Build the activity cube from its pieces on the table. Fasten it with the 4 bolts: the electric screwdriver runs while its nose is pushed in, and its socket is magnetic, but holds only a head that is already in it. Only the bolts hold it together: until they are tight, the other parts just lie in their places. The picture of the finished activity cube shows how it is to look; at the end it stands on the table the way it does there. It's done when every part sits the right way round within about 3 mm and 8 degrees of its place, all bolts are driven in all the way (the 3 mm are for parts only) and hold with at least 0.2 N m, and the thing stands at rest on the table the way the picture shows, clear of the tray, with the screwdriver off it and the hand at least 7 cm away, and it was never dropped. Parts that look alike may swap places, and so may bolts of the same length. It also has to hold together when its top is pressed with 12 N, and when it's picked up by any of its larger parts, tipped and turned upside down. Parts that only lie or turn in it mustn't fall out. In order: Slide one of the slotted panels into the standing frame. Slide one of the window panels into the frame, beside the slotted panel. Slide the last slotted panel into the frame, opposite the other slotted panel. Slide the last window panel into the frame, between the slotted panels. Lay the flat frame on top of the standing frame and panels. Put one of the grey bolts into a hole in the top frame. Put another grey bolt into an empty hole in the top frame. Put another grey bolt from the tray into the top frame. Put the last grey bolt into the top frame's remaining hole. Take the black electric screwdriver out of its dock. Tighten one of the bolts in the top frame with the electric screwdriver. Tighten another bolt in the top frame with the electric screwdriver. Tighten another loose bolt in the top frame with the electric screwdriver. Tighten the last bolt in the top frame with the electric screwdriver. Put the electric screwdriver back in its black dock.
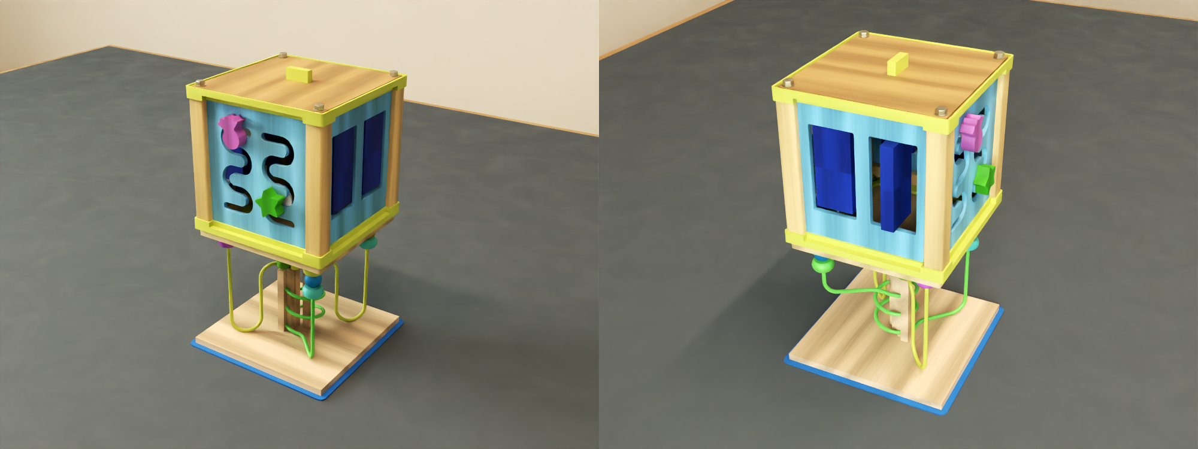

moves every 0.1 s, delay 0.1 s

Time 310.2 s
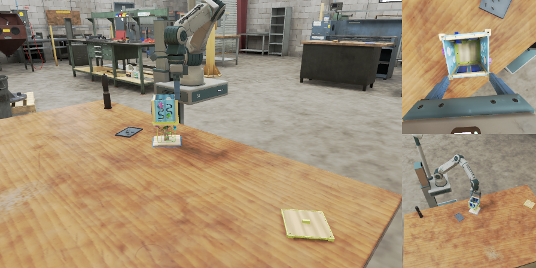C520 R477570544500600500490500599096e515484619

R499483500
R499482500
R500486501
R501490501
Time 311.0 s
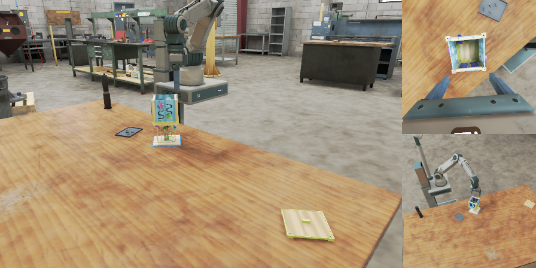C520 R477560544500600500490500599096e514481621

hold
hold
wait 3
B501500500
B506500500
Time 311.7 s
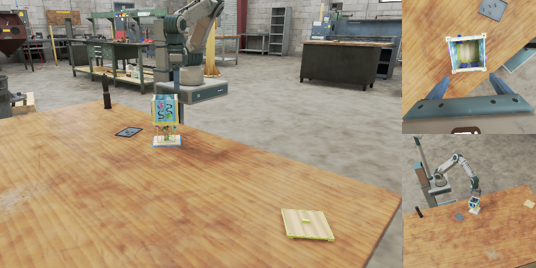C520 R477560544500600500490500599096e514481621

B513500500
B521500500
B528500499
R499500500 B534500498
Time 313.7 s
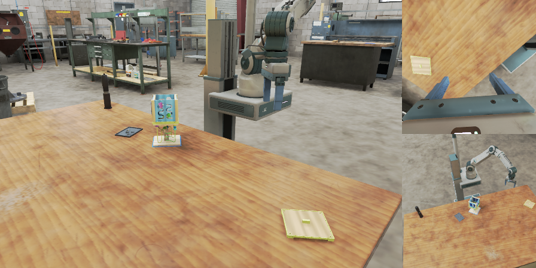C520 R559560469500600500490500600096e593481549

B568500499
B565500500
B560500500
B555500500
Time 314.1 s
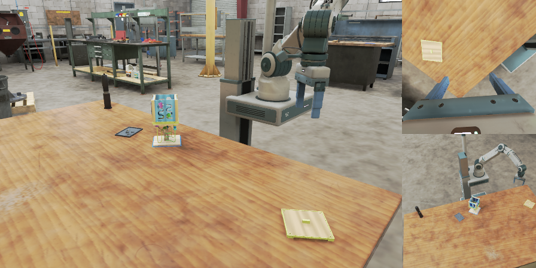C520 R580560451500600500490500600096e614481530

B550500500
B545500500
B538500500
B531500500
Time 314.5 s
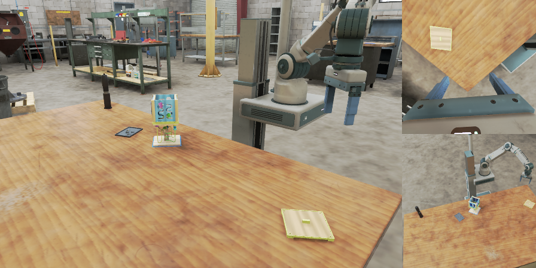C520 R594560437500600500490500600096e630481516

B525500500
B518500500
B511500500
hold
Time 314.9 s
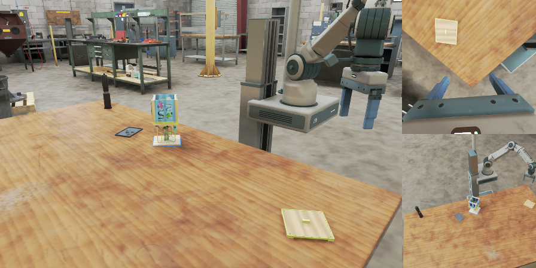C520 R601561431499600500490500600096e638481508

hold
hold
hold
hold
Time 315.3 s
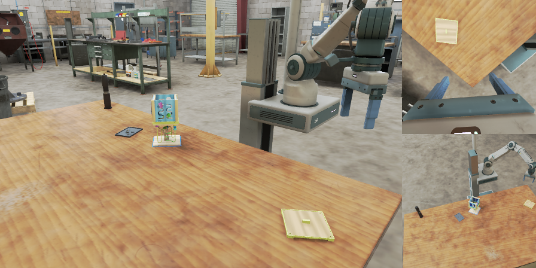C520 R601560431500600500490500600096e639481507

hold
hold
hold
hold
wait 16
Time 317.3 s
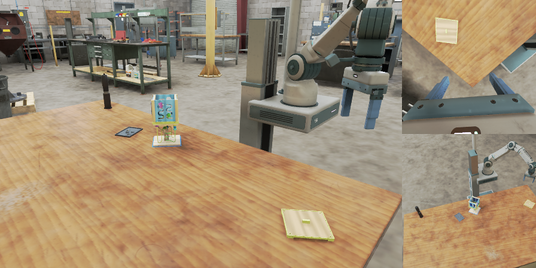C520 R601560431500600500490500600096e639481507

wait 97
R498502499
R495506496500501500500
R490513492500502500460
R485520487500503500460
R479527483500504500460
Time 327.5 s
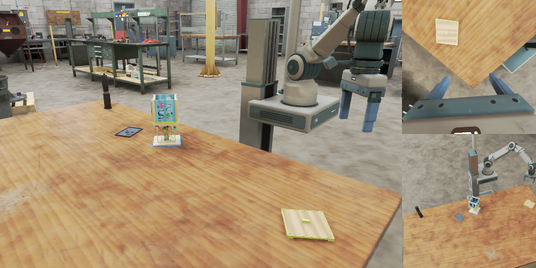C520 R600563429500600500491500600081e638483505

R473532478500504500470
R470536477500505500500
R469537477500505500500
R468537477499505500500
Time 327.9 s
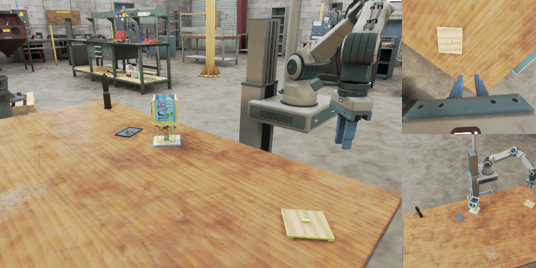C520 R589575421500600501498499600026e630494495

R467537476499505500500
R467538476499505500500
R470540476499505500500
R474540478500505500500
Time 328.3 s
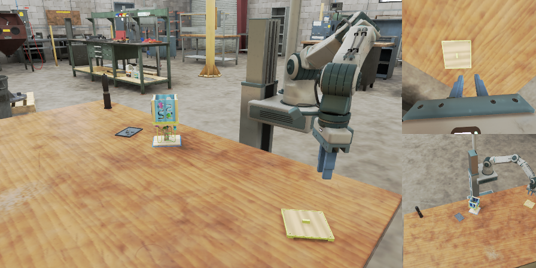C520 R575593410500600500506500600026e614515483

R480538482500504500500
R487532487
R494524493499501500500
R498516496
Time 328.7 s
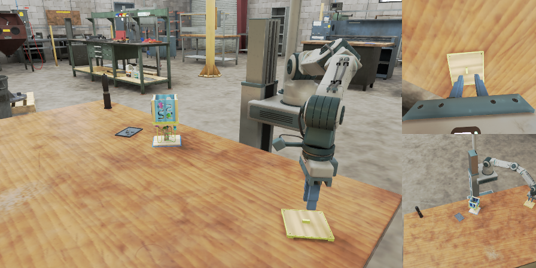C520 R568606404500600501510499599026e605528480

R499510499
R500506500
hold
hold
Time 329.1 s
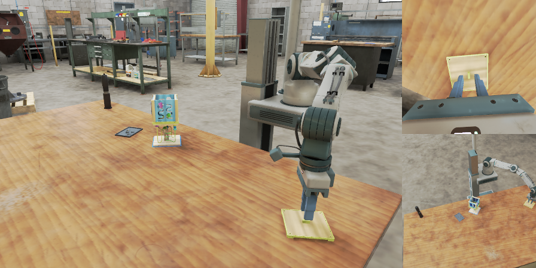C520 R567611403500600500511500599026e604532479

hold
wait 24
R500502499
R501505499
R500509499
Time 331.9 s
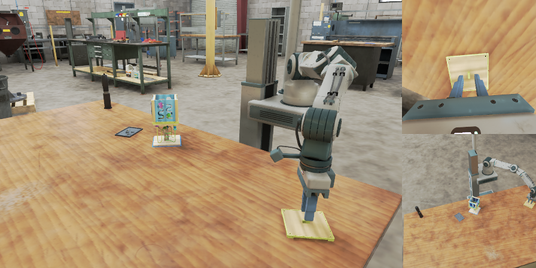C520 R567612403500600500511500599026e604532479

R500510499499501500500
R499510500
R500507500
R500504500
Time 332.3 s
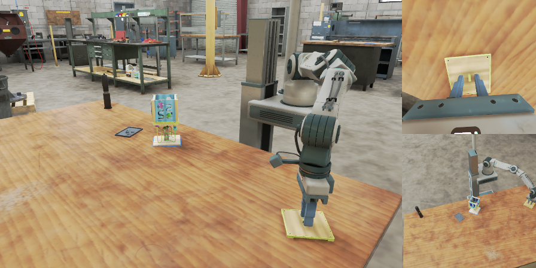C520 R567616402500600500512500599026e603535479

hold
hold
hold
R500500500500500500474
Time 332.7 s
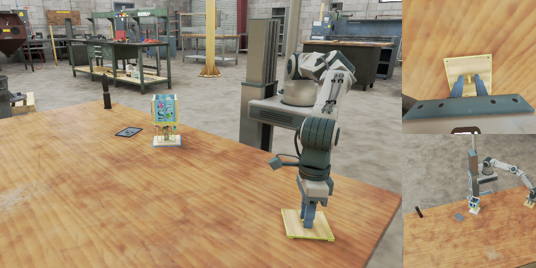C520 R567617402500600500512500599026e603535479

hold
hold
hold
hold
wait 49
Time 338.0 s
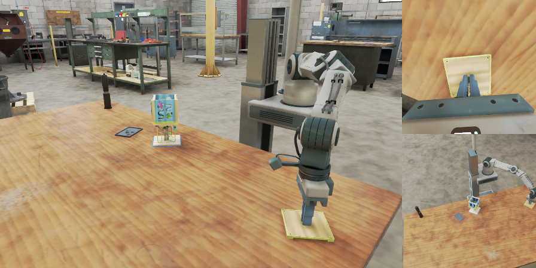C520 R567617402500600500511500599004e603535479

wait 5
R500498500
R501495501
R501489501
R501482500
R500477500
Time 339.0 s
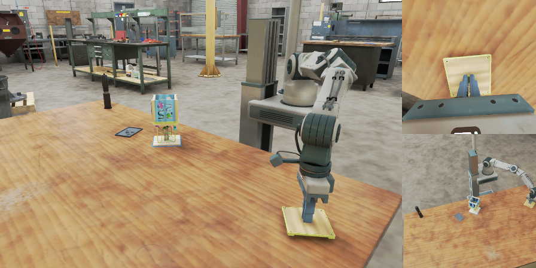C520 R567614402500600500511500599004e604533479

R499476501e504489501
R499478501
R500482500
R500489500
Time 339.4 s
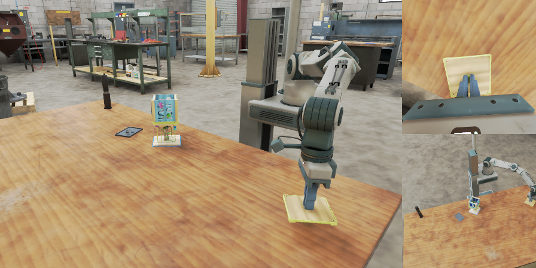C520 R567605403500600499511501599004e605529480

R500495500
hold
hold
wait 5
B498500500
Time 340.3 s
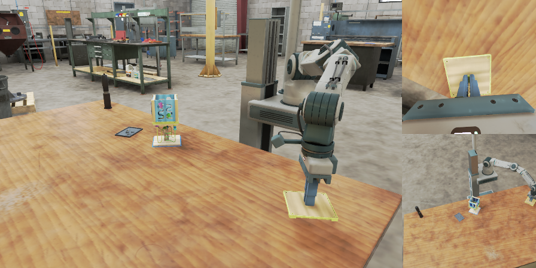C520 R567603403500600500512500599004e605527480

B491500500
B480500500
B467500500
B455500500
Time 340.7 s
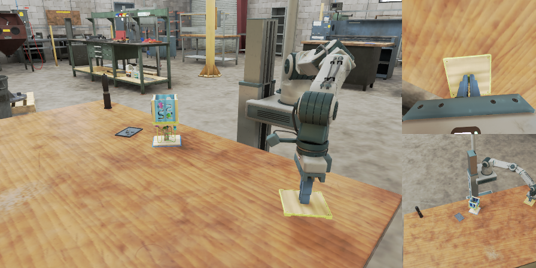C520 R563603406500600500511500599004e602527482

B446500500
B439500500
B434500500
B431500500
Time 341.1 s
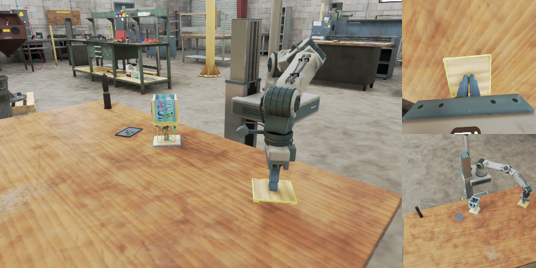C520 R547603421500600500512500599004e587527497

B431500500
B433500500
B438500500
B446500501
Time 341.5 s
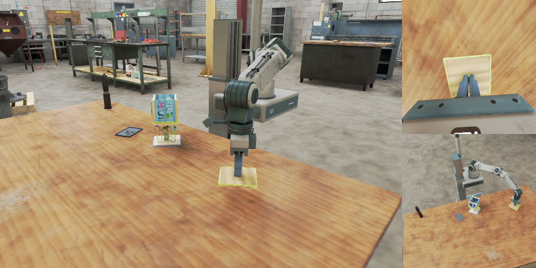C520 R526603440500600500512500599004e566527515

B456500501
B466500500
B478500500
hold
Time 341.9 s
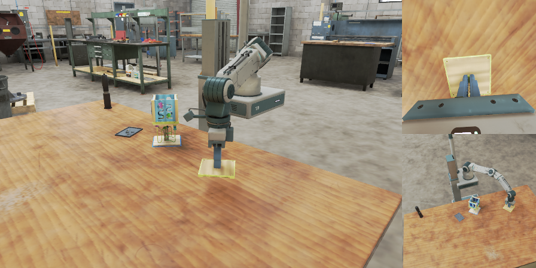C520 R513603452500600499511501599004e552527528

hold
hold
hold
hold
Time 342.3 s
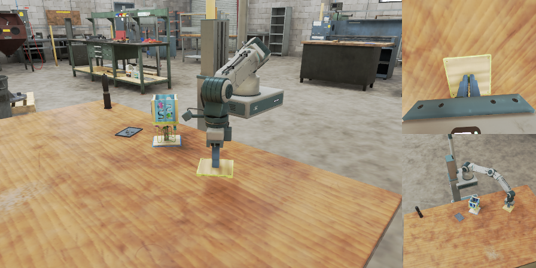C520 R513603452500600500511500599004e551527530

hold
hold
hold
hold
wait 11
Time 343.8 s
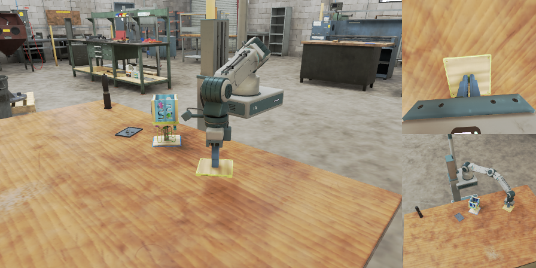C520 R513603452500600500511500599004e551527530

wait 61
R499499501
R497496505
R494492510500499500500
R490486518
R486481526500498500500
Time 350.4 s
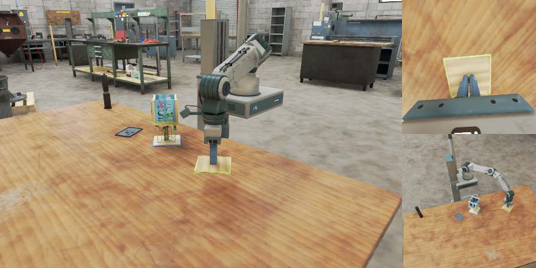C520 R510600456500600499510501599004e552522531

R482475533500498500500
R480472538501497500500
R479472541501497500500
R478473543501497500500
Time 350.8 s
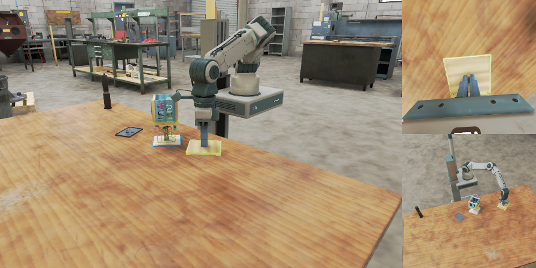C520 R503591469500600499507501600004e555509535

R476471543500497500500
R476469542501497500500e500468518
R479470542501497500500
R481472542
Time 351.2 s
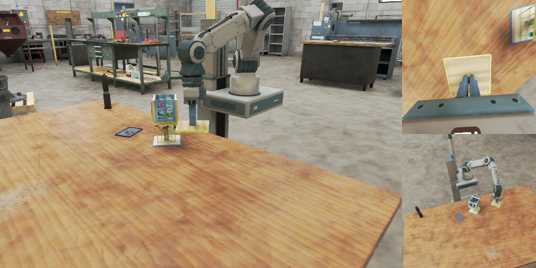C520 R494579486500600499503501600004e555494542

R479472542500498500500
R477472541500497500500
R477474541501497500500
R477476541501497500500
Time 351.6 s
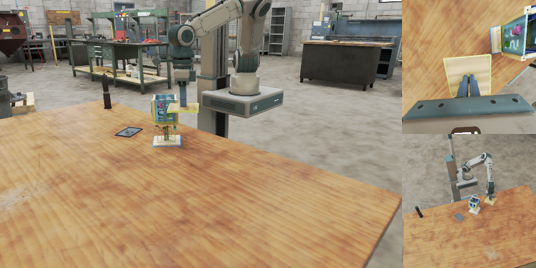C520 R485567503500600499499501600004e553482551

R478482543500497500500
R478488546500497500500
R476496547501497500500e490488515
R473501546501497501500
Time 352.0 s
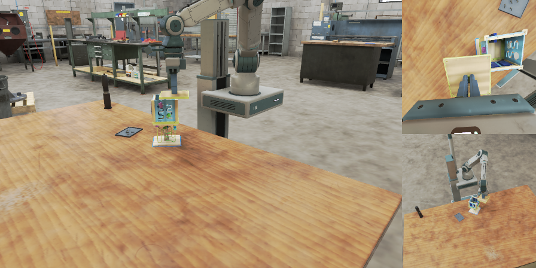C520 R475561524500600499494501600004e548473561

R474508543500498500500
R477510540500498500500
R483511532
R489509522
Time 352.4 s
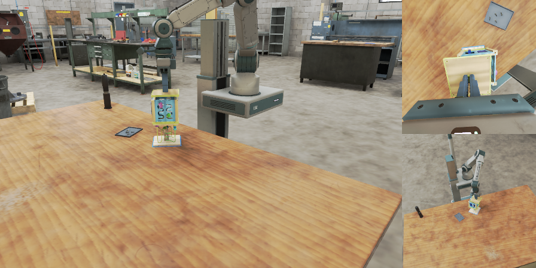C520 R465565540500600499491501600004e542471565

R494507512500499500500
R497504505
hold
hold
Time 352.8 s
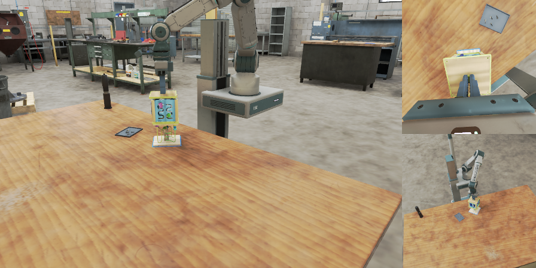C520 R463567543500600499490501600004e540471565

R500500500
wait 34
R503501500
R506502501
R505502501
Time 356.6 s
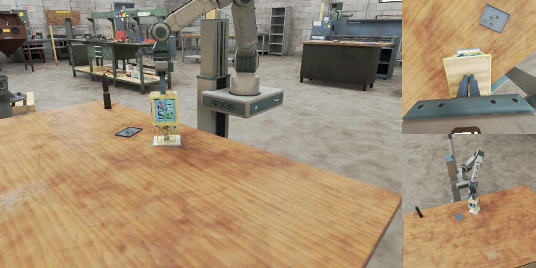C520 R464567543500600499490501600004e540471565

R503502501
hold
R500501500
R500501500
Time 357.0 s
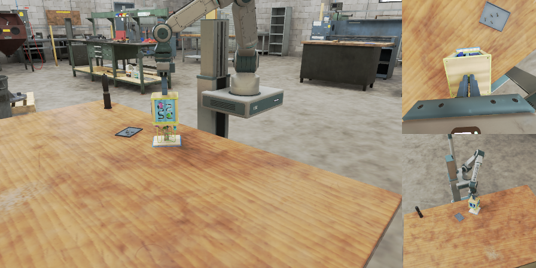C520 R465568543500600500490501600004e541470566

R501501501
R500501501
R499500500
R498500499
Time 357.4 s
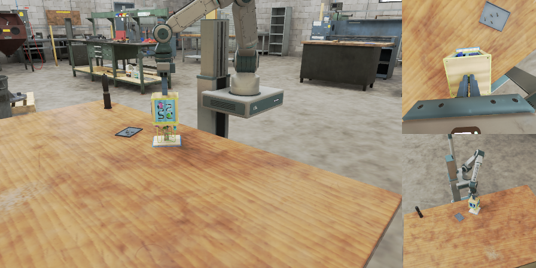C520 R465568543500600500490500600004e541470566

R499500498
R501501498
R502501499
R501501501
